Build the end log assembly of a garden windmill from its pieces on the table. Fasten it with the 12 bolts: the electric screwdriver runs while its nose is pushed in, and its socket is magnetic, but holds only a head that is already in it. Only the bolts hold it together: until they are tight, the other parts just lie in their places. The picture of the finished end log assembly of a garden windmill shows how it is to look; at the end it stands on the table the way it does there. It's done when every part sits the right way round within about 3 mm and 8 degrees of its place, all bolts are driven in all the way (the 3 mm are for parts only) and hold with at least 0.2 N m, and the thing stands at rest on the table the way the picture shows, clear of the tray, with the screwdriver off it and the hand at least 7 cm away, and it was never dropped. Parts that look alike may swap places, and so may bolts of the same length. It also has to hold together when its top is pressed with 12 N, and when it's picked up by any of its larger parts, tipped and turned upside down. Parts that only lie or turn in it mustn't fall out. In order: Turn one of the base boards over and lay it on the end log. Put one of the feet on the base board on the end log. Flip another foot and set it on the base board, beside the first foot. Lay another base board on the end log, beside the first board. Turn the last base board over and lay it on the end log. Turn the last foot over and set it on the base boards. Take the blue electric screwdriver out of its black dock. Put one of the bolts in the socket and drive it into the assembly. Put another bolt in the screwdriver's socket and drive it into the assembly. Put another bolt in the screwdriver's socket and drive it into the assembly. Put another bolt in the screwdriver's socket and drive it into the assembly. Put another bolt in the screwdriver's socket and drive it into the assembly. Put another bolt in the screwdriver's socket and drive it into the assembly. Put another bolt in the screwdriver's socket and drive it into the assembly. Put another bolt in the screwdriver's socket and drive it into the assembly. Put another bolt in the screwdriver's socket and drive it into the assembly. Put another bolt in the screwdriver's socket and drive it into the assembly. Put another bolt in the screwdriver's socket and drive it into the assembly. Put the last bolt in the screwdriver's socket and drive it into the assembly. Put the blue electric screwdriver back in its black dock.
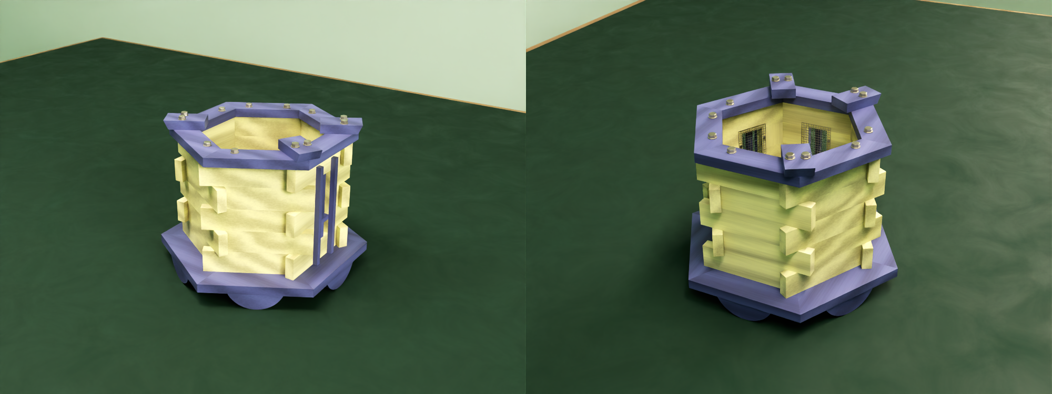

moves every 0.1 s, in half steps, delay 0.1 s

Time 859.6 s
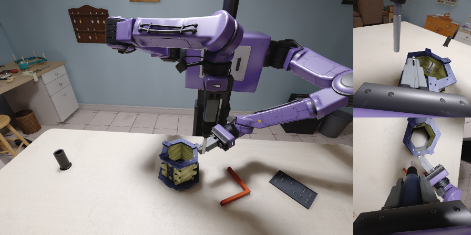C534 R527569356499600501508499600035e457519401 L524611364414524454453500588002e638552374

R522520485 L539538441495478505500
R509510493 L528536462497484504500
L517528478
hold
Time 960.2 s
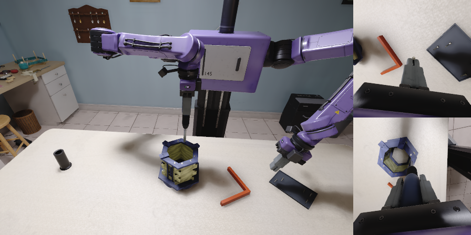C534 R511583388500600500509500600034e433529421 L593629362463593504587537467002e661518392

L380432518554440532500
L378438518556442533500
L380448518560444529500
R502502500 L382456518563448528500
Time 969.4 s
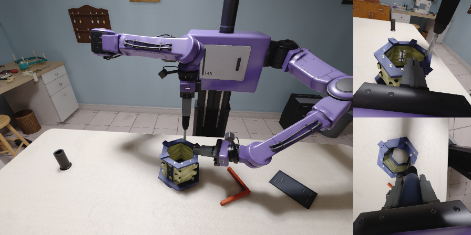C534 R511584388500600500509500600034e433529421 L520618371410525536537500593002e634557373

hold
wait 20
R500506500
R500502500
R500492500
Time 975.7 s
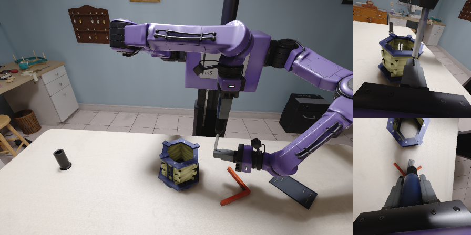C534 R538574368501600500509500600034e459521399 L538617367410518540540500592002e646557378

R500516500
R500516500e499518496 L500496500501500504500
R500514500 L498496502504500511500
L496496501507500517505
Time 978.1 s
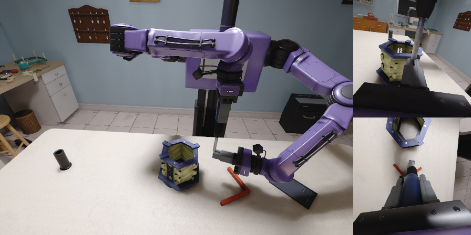C534 R538577368500600501508499600034e459524398 L537618367409506540540500591002e644563379

R502496502
hold
hold
hold
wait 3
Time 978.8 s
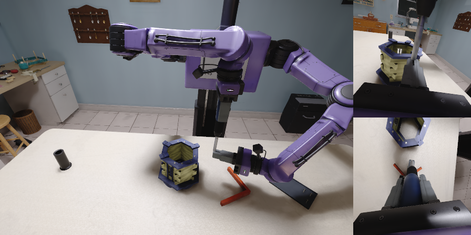C534 R538577368500600501509499600034e459523399 L537618367409505540540500591002e644564379

hold
R500500500
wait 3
L500498502500500500514
R500498500 L500498502500500500509
hold
R500492500 L500502500
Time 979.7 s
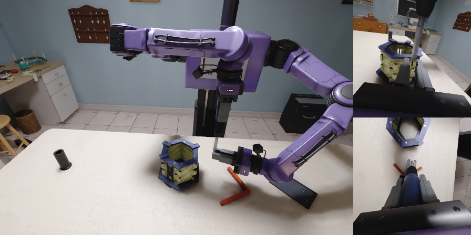C534 R538577368500600501509499600034e459524399 L537618367409505540540500591011e644564379

R500490500
R500484500 L507500497
R498478502 L515498494
R493474507 L532500489494500499500
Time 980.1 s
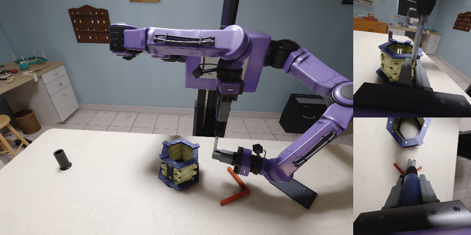C534 R538576368501600500509500600034e459523399 L537618367409505540540500591011e644564379

R485470516 L548504487484500498500
R467476531 L567514484467502493500
R449484545 L584526482447502488500
R435496555 L592534480431506486500
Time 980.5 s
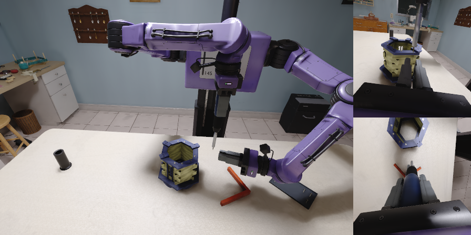C534 R536572370501600500509500600034e457521401 L544619365409510540540506591011e649561381

R429504556 L594538480422510482500e558458529
R440510548 L594540478418516481500
R458516538 L596542480418522479500
R478516523 L598542481418526477500
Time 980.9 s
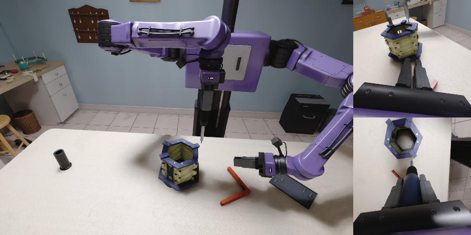C534 R525572378501600500509500600034e446522408 L559624362412534535546538580011e658554385

R490514511 L600540483421530476503
R497508504 L602538483423534474500
L603538485426540470496e539468536
L604538483428544469500
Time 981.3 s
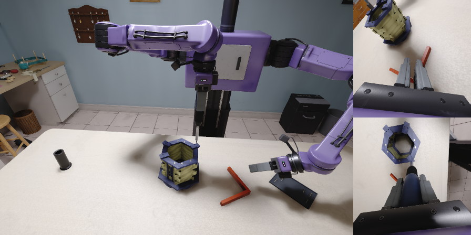C534 R522575381501600500509500600034e443524411 L576630359423559526563561547014e666547391

L606538482432546467500
L607536478436550466500
R500498500 L607532478439552462500
L607532478443556461500
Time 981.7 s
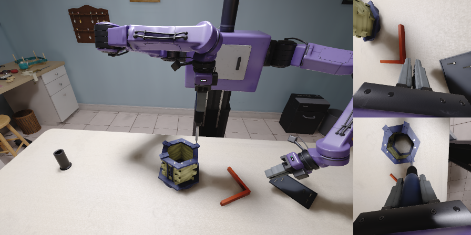C534 R522575381501600500509500600034e443524411 L593636356441579515581559504009e671543396

L607532478447558460500e518486525
L607532478452560456500
L604532479456560455500
L596528480462556456500
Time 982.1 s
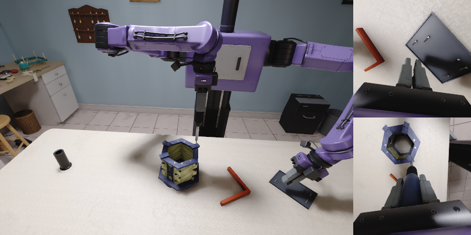C534 R522575381501600500509500600034e443524411 L610642353463593503585535461009e674540401

L586524483470550461500
L565516486479538468500e507502509
L546512491486528476500
L527508496
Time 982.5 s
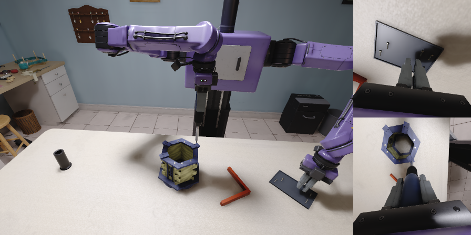C534 R522575381501600500509500600034e443524411 L624646350484598492573507432009e676540403

hold
hold
hold
hold
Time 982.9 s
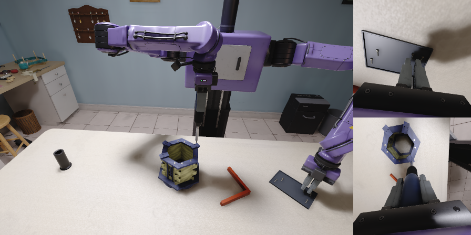C534 R522575381501600500509500600034e443524411 L628647350490599490569500428009e676540403

hold
L500498500
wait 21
R498500502 L500506500
R496502501 L498512500
R492506501 L498520500
R492510501 L496522499
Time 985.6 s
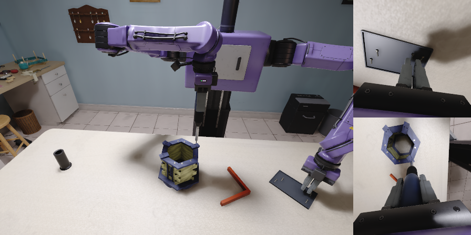C534 R522575381501600500509500600034e442524411 L627648350490599490569500428009e676540403

R494510501 L496522499
R498508502 L498520502
R500506502 L498514500
R500506500 L500510502
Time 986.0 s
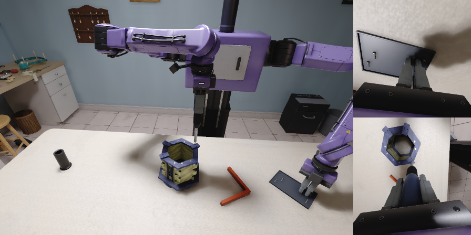C534 R521577381501600500509500600034e442525411 L627651349490599490569500428009e674541400

R500506500
hold
hold
R500498500
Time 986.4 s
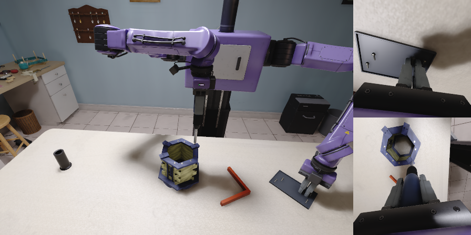C534 R521579381501600500509500600034e442526411 L627652349490599490569500428009e674541400

hold
hold
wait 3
L500504500500500500497
R502500500
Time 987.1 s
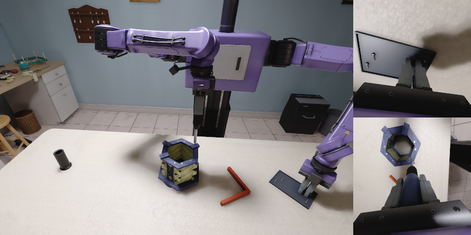C534 R521579381501600500509500600034e441526411 L627652349490599490569500428009e674541400

R502502500 L500506500500500500497
R502504500
R502506498
R500510498 L500504500500500500505
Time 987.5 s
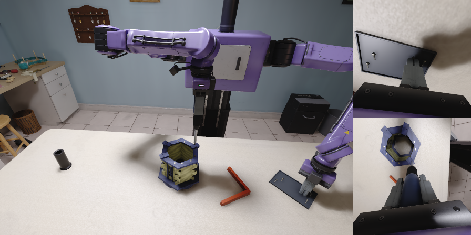C534 R521579382501600500509500600034e441526411 L627652350490599490569499428002e674541400

R500510498
R500508498
R500508500
L502502502
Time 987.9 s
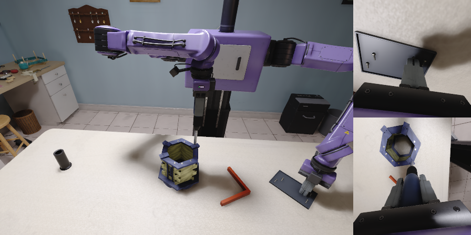C534 R521580381501600500509500600034e441526411 L627652349490599490569499428002e674541399

R502506500 L502498502
L502488500
L500478500
R500506500 L500474500
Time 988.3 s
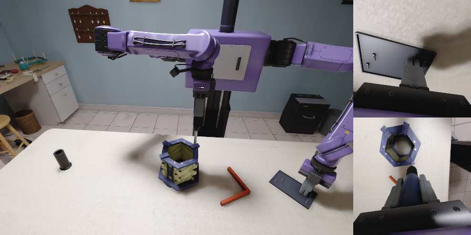C534 R521581381500600500509500600034e442526411 L627651350490599490569499428002e674541400

L498478500
L500488502
hold
hold
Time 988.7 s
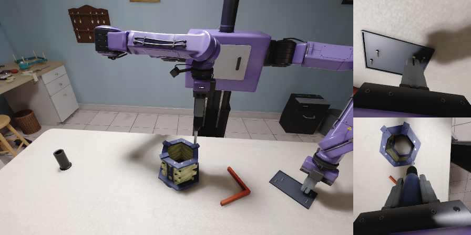C534 R521581382500600500509500600034e442526411 L627648350490599490569499428002e675540402

hold
hold
hold
hold
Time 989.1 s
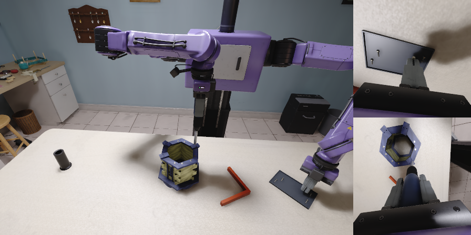C534 R521581381500600500509500600034e442526411 L627648350490599490569499428002e675540402

hold
hold
L490492500501496504500
L477484505505490507500
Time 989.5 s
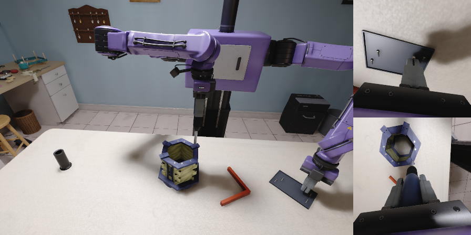C534 R521581381500600500509500600034e442526411 L627648350490599490569499428002e675540402

L452464511510478516500
L429446517517466523500
R498504500 L408430522522456530500e503490507
L395424525527448532500
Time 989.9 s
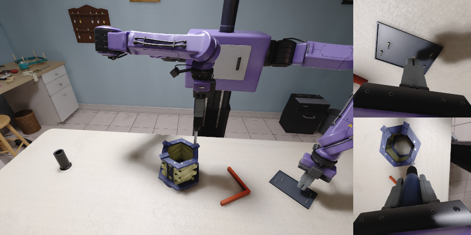C534 R521581381500600500509500600034e442526411 L621643351484599493576507435002e676538403

L387424525531446535500
L381428522537444536500
L373434521541444535500
L367438522546444533500e470488461
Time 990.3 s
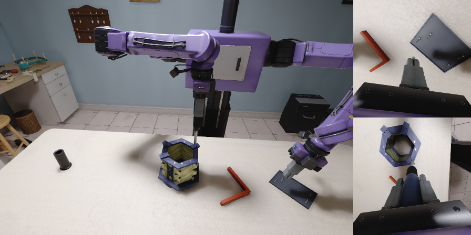C534 R521581381500600500509500600034e441527411 L603631355467594501588531464002e675536402

L365440524550444532500
L367442524552444532500
R500504502 L367448522556446531500
L369454523558448529500
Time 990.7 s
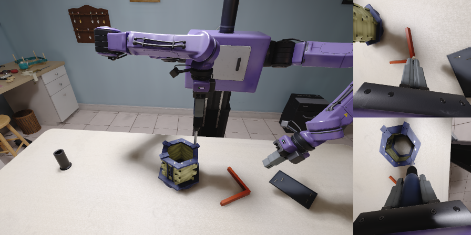C534 R521581381501600500509500600034e441527411 L582621358449585512586551503002e669534395

L369460525561452527500e455520453
L372466527563454526500
L376470530567458524500
L376476530569460523500
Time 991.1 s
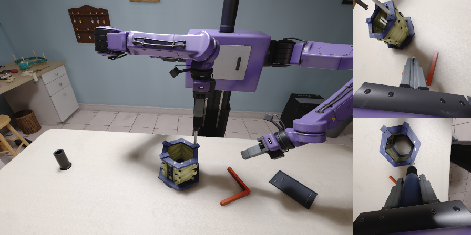C534 R521581382501600500509500600034e441526411 L561614362432570521571555544002e662535387

R500504500 L376480530574462521500
L372486529576464520500
L377492526576470518500e436580466
L381496522572474517500
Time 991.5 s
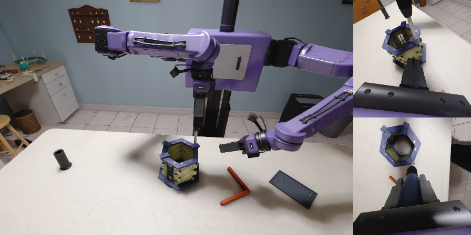C534 R521581382500600500509500600034e441526411 L541610367419551530552537577002e652542380

R500506498 L400504517563480514500
R498504498 L419512512553484512500
L446526508537490508500
L469538505521494505500
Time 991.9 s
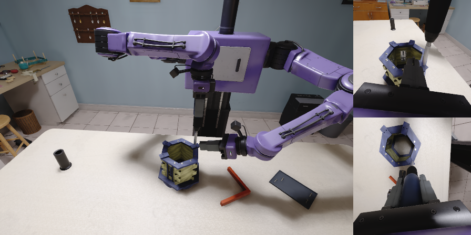C534 R521581381501600501509499600034e442528411 L523611370412532535540509591002e642555375

L486538502
L494532499
L498522498
L500514498
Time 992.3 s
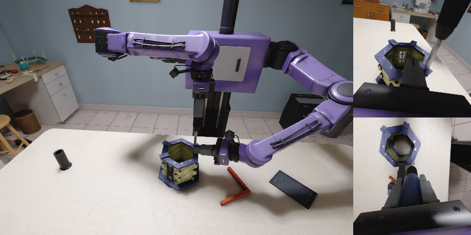C534 R521581381501600501509499600034e441528411 L519617371410526536537501593002e637562375

L500508498
R500506500 L500508498500500498500
R500508500
R500510500
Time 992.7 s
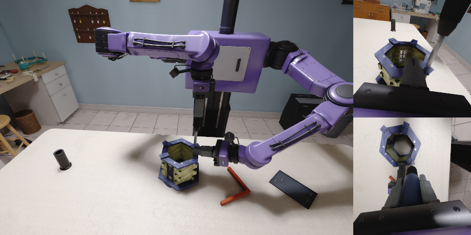C534 R521581381501600500509500600034e441528411 L519618371410525536537501593002e637563376

R500510500
hold
R500510500
hold
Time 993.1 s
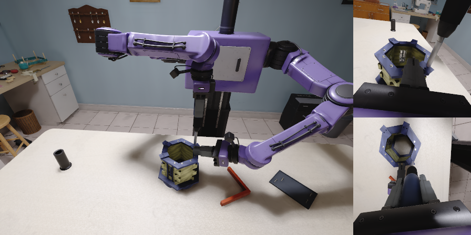C534 R521582382500600500509500600034e442528411 L519618371410525536537501593002e637563376

hold
hold
hold
hold
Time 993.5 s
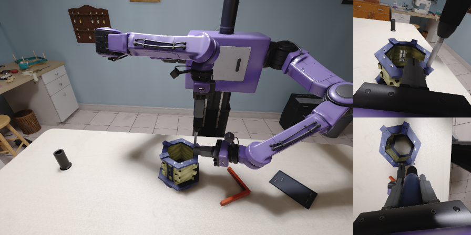C534 R521582382500600500509500600034e442528411 L519618371410525536537501593002e637563376

hold
hold
hold
hold
